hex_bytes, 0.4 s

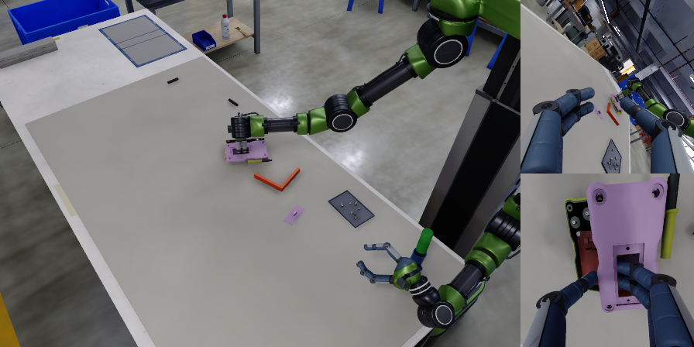R -82 1169 1268, -2 97 25, 14 25 -96, 22, tips 0 -20 145, 12 20 146, -12 19 146. L 301 1054 668, -87 1 49, 31 -76 57, 36, tips 0 27 146, 12 -26 147, -12 -26 146. Base. Camera 1995, 0 73 69, 100 0 0

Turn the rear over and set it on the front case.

8187C87B55A17CA874F0D800800800800800800800800800800800800800800800B7A800800800800800800800800800800800800
